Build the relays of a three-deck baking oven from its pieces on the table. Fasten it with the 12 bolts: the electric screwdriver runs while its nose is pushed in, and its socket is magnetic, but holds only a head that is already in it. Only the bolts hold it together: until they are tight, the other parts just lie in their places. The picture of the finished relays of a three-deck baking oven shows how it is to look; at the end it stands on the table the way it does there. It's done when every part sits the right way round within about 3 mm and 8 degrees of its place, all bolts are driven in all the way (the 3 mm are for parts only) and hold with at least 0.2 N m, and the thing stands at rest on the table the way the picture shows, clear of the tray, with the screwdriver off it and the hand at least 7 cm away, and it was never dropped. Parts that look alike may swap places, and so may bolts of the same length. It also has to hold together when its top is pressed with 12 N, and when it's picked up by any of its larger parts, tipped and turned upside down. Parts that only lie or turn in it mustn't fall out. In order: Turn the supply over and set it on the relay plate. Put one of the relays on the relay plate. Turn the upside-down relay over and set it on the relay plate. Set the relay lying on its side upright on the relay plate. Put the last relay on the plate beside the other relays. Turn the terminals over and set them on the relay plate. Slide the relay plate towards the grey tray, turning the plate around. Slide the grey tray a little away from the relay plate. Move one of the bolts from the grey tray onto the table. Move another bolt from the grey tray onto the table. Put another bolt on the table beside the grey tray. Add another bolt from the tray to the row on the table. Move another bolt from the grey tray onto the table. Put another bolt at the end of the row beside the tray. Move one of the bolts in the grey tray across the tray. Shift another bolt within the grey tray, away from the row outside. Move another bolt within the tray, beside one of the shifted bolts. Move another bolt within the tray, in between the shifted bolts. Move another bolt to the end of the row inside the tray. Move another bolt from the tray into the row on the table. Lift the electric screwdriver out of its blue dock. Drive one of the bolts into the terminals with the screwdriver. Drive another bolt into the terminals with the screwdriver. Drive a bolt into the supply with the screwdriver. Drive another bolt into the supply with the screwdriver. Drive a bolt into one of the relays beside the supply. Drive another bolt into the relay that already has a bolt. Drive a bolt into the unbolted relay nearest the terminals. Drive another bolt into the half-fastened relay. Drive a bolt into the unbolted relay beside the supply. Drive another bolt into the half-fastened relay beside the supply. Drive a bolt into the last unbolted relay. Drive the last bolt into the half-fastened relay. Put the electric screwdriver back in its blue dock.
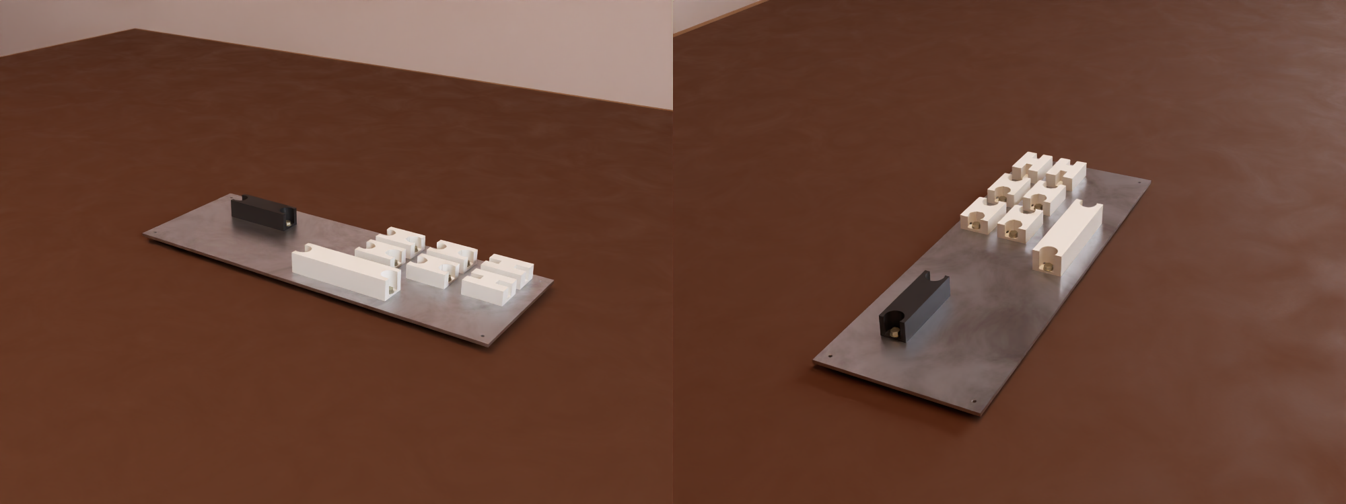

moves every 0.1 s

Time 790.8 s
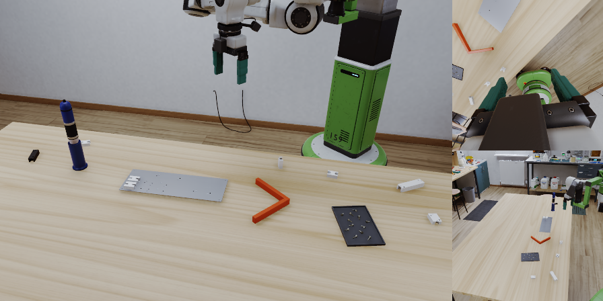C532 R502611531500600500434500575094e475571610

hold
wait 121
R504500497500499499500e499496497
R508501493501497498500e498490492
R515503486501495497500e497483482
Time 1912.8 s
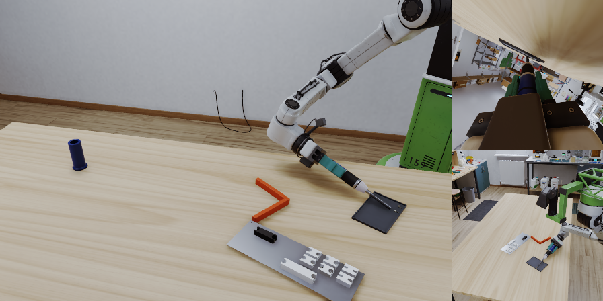C532 R585667483573531439537558573033e597626582

R505501497
R504500497
R503500498
R502499499
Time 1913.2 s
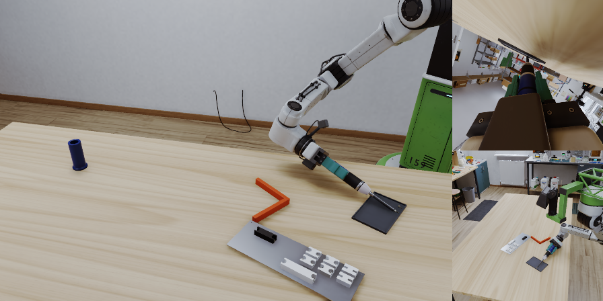C532 R587668482573530439537558573033e597627582

R502499499
R502499499
R503500498
R503499498
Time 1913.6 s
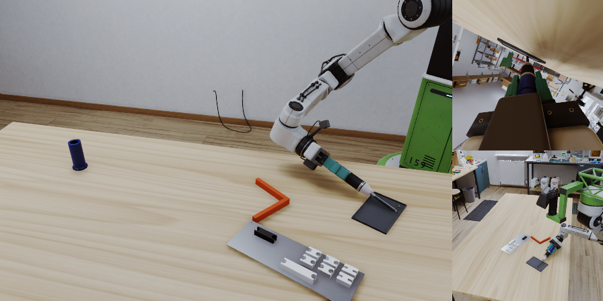C532 R588667482573530439537558573033e598627582

hold
R501499499
hold
hold
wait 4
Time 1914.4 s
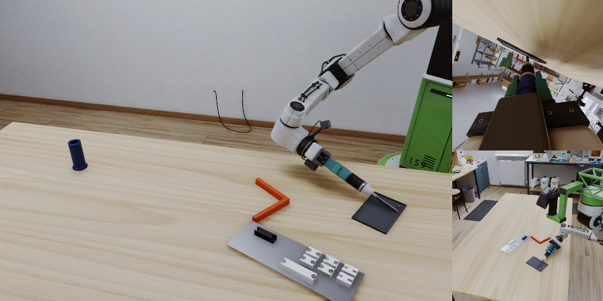C532 R588667481573531439537558573033e598627582

hold
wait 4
R499498501
R497496501
R495494500
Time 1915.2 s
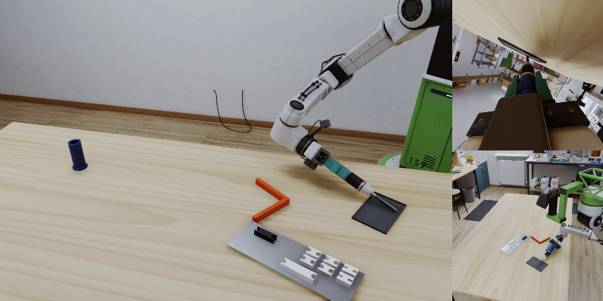C532 R588667481573531439537558573033e597627582

R494492498
R493493496
R494496495
R495498495
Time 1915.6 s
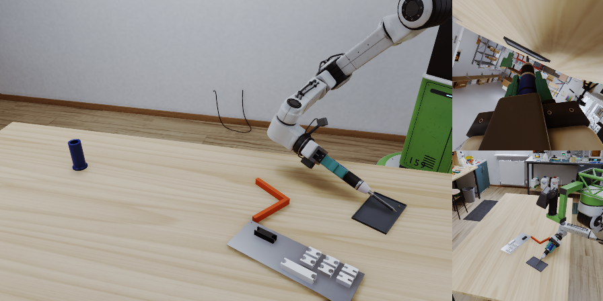C532 R585665480573531439537558573033e595626581

hold
hold
hold
hold
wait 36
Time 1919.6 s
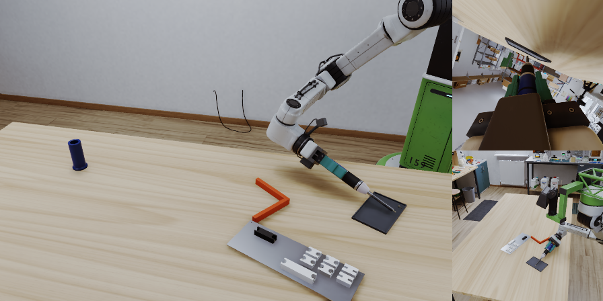C532 R584665479573531439537558573033e595626580

hold
hold
hold
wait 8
R500498500
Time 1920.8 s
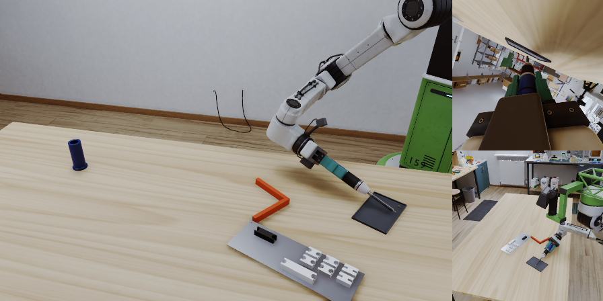C532 R584665479573531439537558573033e595626580

R499495499500500500500
R497490497501499503500
R494482492502499506500
R491474486502498510500
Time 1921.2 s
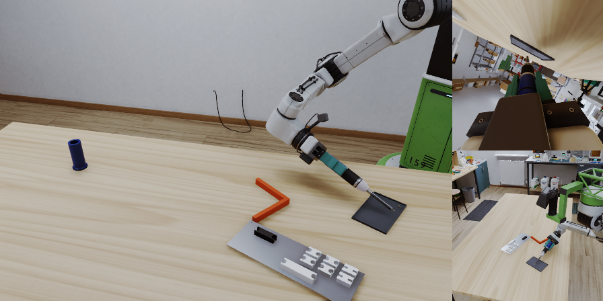C532 R583659477571537441532558575033e592624580

R488468478503497514500
R485466473505496517500
R483466469506496519500
R482469467506495519500
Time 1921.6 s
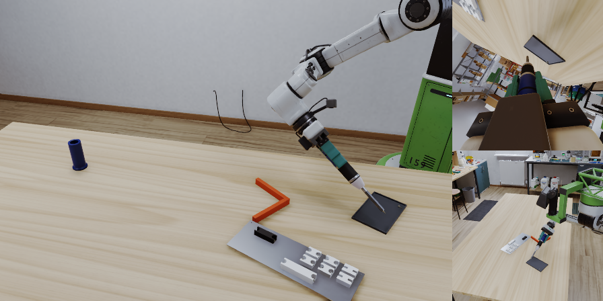C532 R576646465562560449511557581033e577616575

R483472465506495519500e454467467
R484475463506494519500
R486477462507494519500
R487479460507493519500
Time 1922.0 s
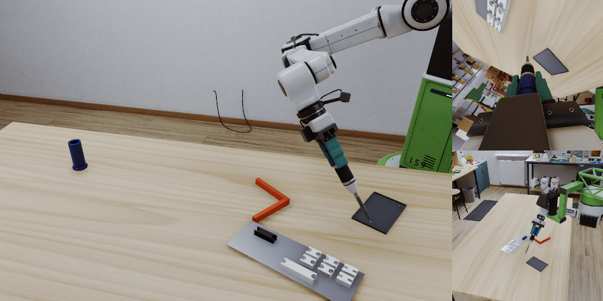C532 R570636450546580462488548587033e558601559

R487482460508493519500
R487486460508492518500
R487489460509492518500e481461439
R487492460510492517500
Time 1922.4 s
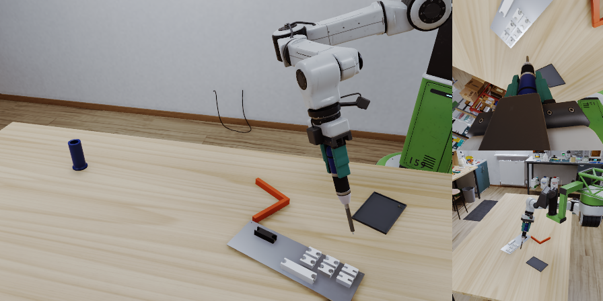C532 R564631432526594479467530590033e547586534

R489495458510492517500
R490498460510491516500
R491501465509492514500
R492505473508494512500
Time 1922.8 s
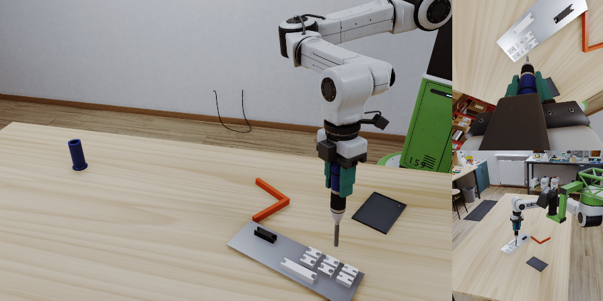C532 R560631416507600495453508588033e547574508

R495508481506496509500
R497509489503497505500e506496480
R497509496
R498507500
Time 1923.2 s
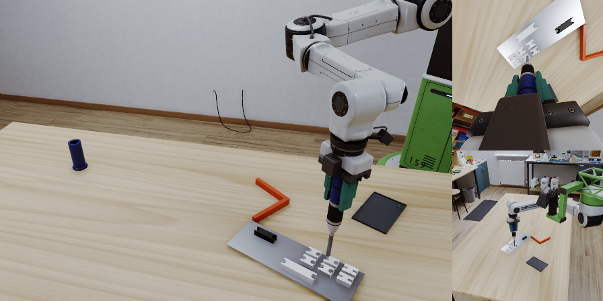C532 R559635412500600499449501586033e550572498

R500505501
R500502501501500500500
hold
hold
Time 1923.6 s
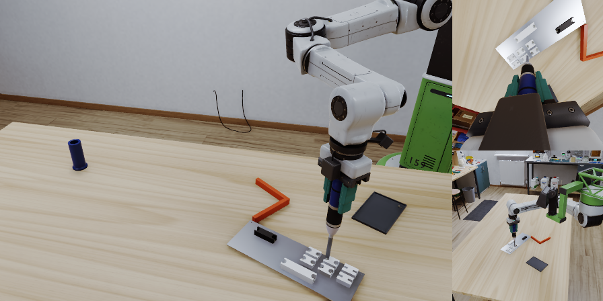C532 R559636412500600500449500586033e550573498

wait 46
R500499500
R500500500
R500501500
R500502500
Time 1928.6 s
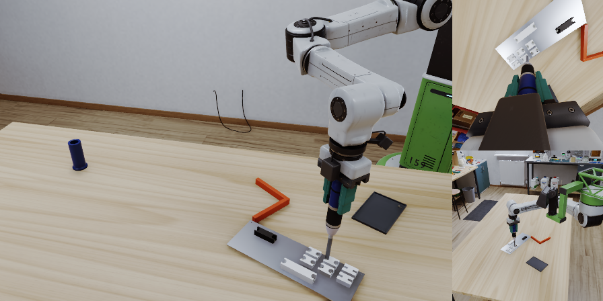C532 R559637412500600500449500586033e550574498

R500503500
R500503500
R500503500
R500503500
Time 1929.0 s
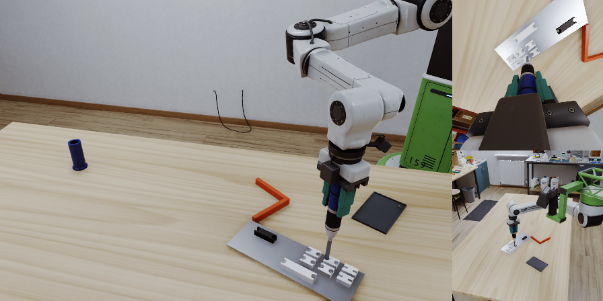C532 R558639412500600500449500586033e550575498

R500503500
R500504500
R500505501
hold
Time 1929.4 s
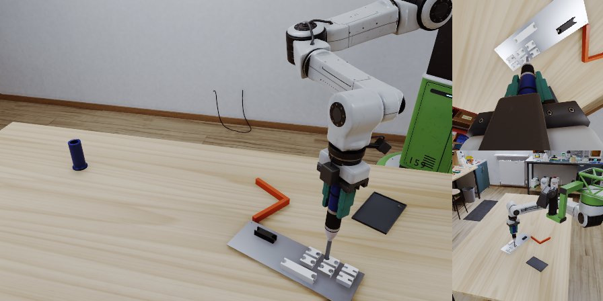C532 R558639412500600500449500586033e551575498

R500504501
hold
R501503500
hold
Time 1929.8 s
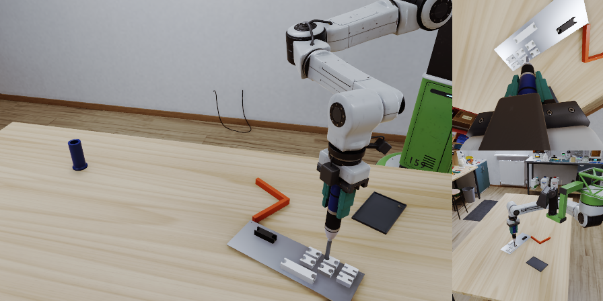C532 R558639412500600500449500586033e551575498

hold
hold
hold
R500504501
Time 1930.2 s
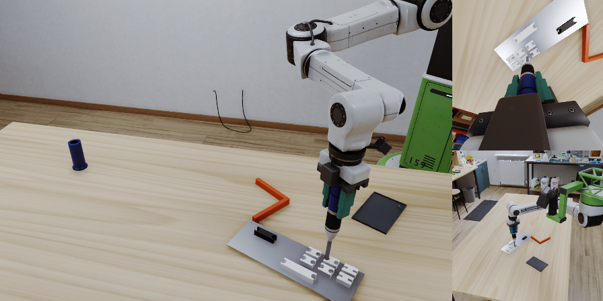C532 R559639412500600500449500586033e551575498

hold
hold
hold
hold
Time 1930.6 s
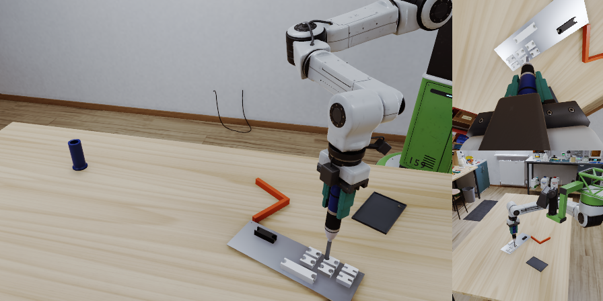C532 R558640412500600500449500586033e551576498

hold
hold
R501504500
hold
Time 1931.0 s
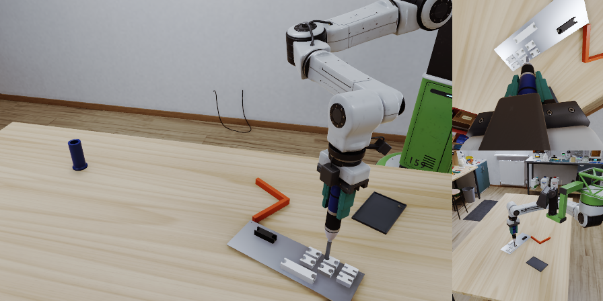C532 R559640412500600500449500586033e551576498

hold
hold
hold
R500504501
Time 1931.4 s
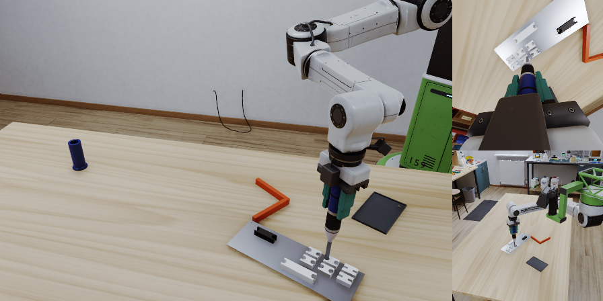C532 R559640412500600500449500586033e551576498

hold
hold
R500503500
hold
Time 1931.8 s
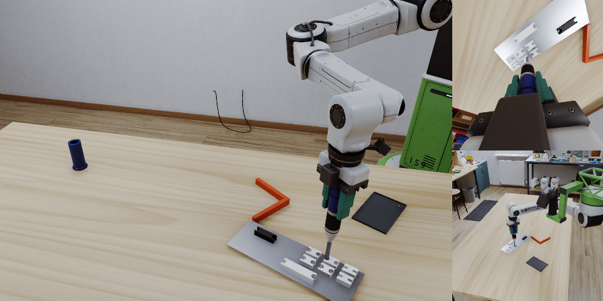C532 R558640412500600500449500586033e551576498

hold
hold
R500504501
hold
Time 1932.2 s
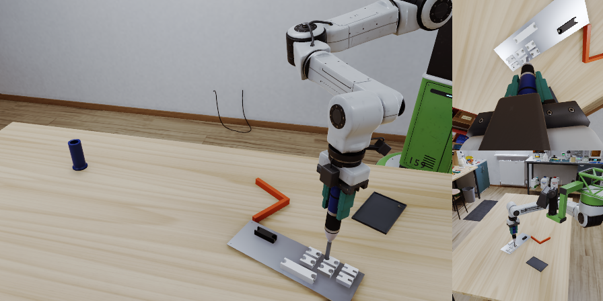C532 R558640412500600500449500586033e551576498

hold
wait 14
R499503501499500499500
R498503502499500498500
R495502505497500496500
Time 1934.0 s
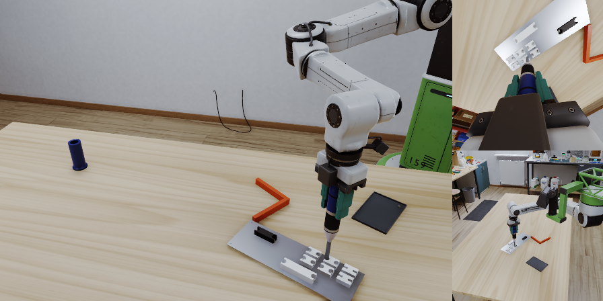C532 R558640413502600499449502586033e550576499

R492501507495500494500
R489501509494500492500e494506522
R488501510494500491500
R486502511493500490500
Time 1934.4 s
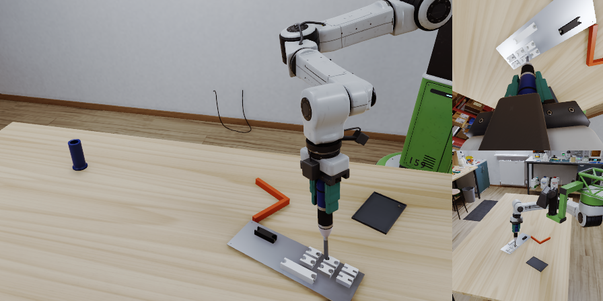C532 R553640416514598489450516585033e548579507

R486504511492500489500
R486505511492500489500
R487506510493500489500
R488507509493500490500
